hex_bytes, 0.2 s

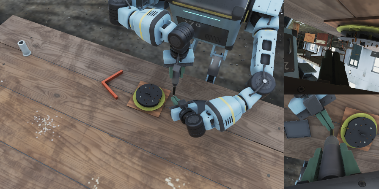R 119 812 675, 0 100 0, -100 0 -5, 31. L 124 978 664, -30 39 87, -95 0 -32, 2. Base. Camera 1068, -2 82 58, 100 3 0

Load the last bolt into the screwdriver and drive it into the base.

80B7FB86F800800800FED800800800800800800FFF800800800
